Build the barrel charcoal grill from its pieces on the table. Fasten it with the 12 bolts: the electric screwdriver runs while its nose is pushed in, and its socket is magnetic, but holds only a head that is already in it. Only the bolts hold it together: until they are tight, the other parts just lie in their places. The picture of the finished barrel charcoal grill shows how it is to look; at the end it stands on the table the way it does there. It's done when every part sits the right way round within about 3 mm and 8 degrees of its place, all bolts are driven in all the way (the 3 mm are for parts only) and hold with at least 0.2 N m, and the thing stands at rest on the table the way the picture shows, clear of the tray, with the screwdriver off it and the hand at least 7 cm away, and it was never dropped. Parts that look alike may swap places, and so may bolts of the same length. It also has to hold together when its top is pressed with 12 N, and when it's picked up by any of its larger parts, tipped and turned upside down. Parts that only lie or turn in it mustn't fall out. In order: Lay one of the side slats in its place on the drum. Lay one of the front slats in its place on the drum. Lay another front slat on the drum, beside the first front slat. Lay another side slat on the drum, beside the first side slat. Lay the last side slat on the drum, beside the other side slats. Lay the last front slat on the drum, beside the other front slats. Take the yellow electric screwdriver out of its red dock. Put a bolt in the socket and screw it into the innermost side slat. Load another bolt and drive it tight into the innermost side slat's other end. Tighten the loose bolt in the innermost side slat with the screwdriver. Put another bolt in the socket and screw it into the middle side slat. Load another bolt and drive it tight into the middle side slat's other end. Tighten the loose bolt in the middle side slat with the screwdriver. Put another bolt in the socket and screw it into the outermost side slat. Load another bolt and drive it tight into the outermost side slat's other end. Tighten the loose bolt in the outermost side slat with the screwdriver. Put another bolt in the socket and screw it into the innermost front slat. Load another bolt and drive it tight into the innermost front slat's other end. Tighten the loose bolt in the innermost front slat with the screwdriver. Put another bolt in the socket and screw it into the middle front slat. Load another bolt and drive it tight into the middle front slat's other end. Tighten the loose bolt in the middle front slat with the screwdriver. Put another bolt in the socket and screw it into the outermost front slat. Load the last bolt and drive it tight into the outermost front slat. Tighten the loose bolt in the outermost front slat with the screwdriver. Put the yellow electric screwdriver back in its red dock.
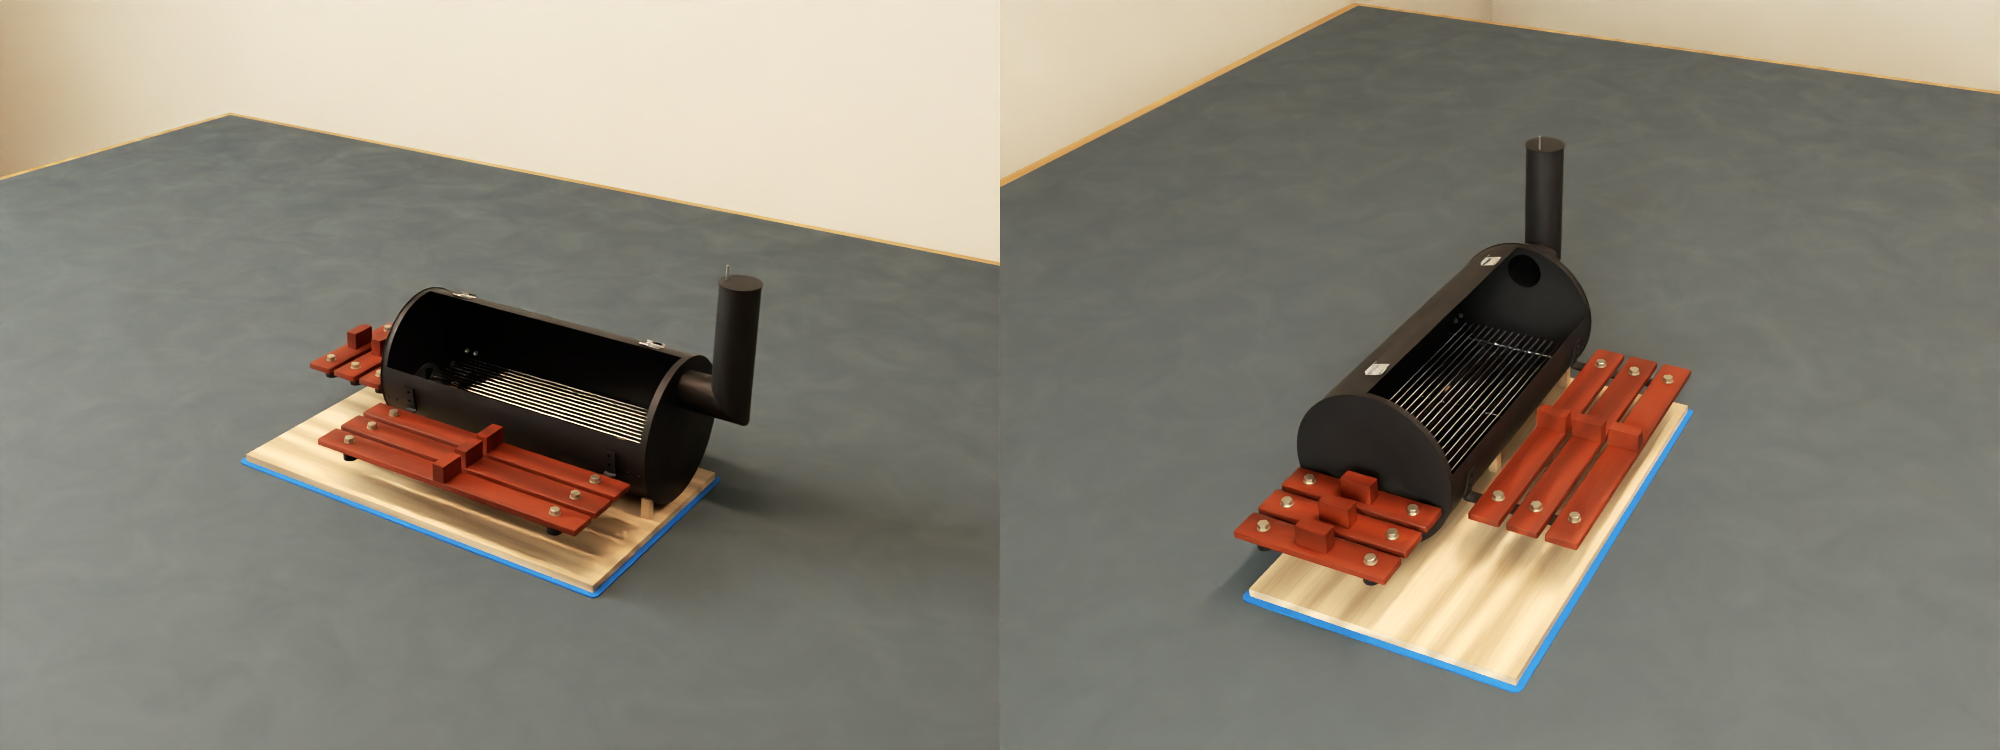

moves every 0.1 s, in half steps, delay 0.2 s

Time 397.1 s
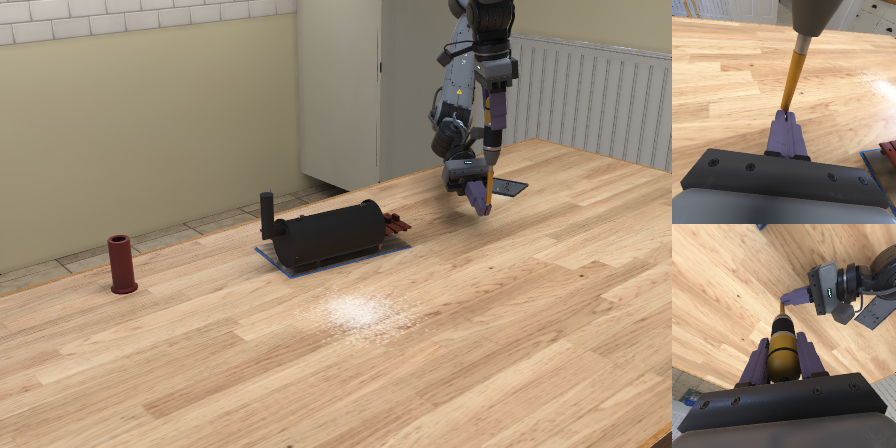C523 R578603621513599500492501600036e504510600 L577650621524544413404500473002e579553714

R500496500
R498496499
R498498499
hold
R500500500
R500500500
R500502500
hold
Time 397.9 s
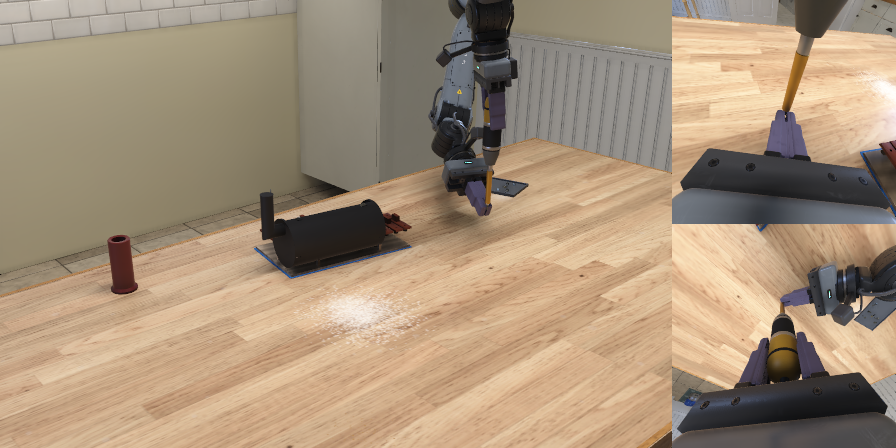C523 R578604621513599501492501600036e503510600 L577650621524544414404500473002e579553714

R502500501
R499500502
hold
R496500500
R497500497
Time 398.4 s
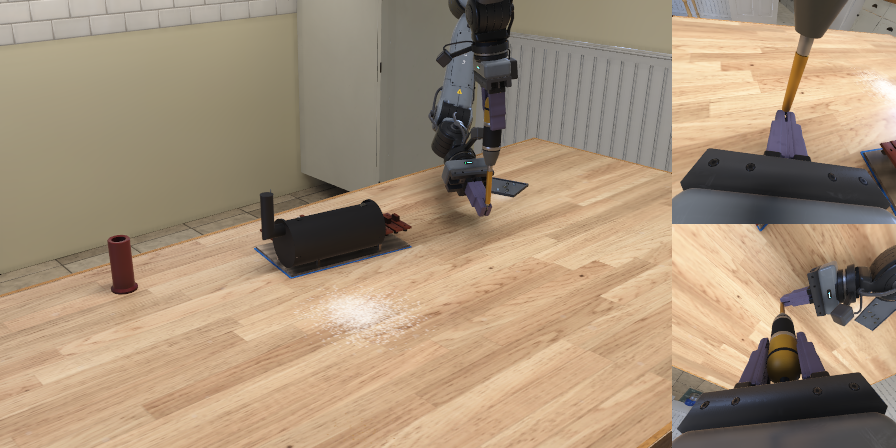C523 R578604622513599500492501600036e503510600 L577650621524544414404500473002e579553714

R500500496
R504500495
R505500498
R504500501
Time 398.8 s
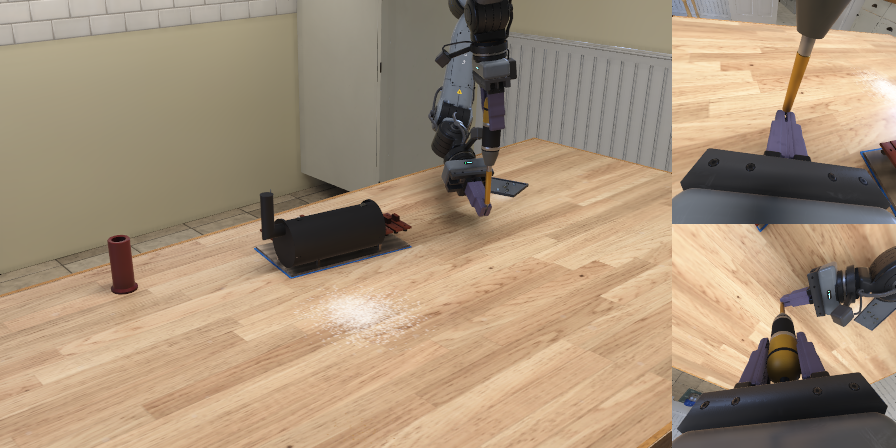C523 R578604621513599501492500600036e503510600 L577650621524544414404500473002e579553714

R503500503
hold
hold
hold
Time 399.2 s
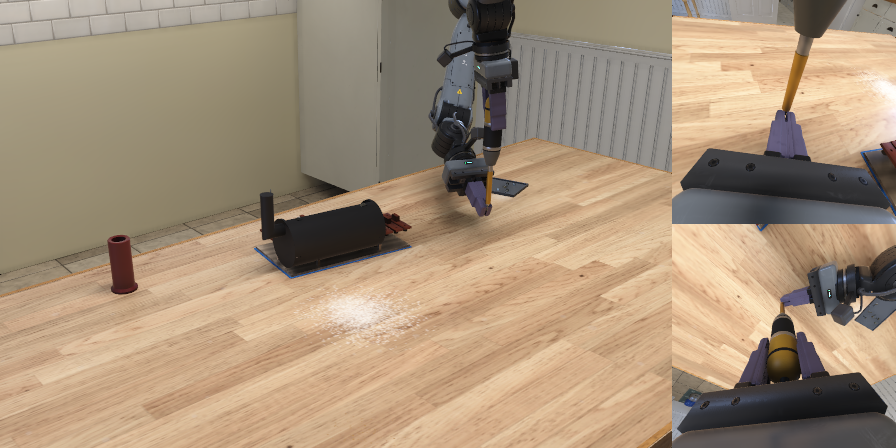C523 R578604621513599500492501600036e504510601 L577650621524544414404500473002e579553714

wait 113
R500498500
R500496500
R499496497
R498496495
hold
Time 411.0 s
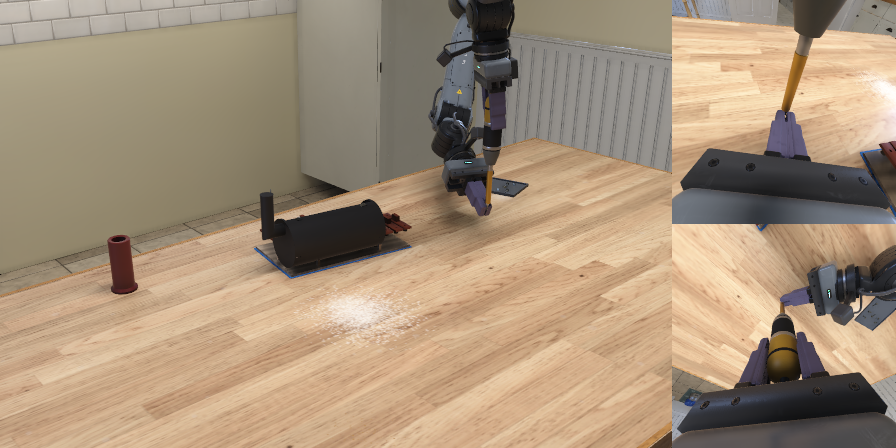C523 R578603621513599500492501600036e504510600 L577650621524544413404500473002e579553714

R501498498
R502500501
hold
R502500501
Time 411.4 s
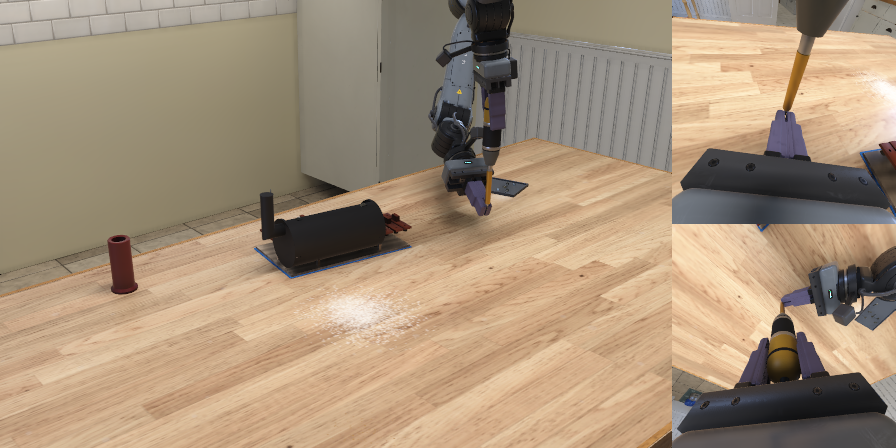C523 R578604621513599500492501600036e503510600 L577650621524544413404500473002e579553714

hold
hold
R499496502
R497498501
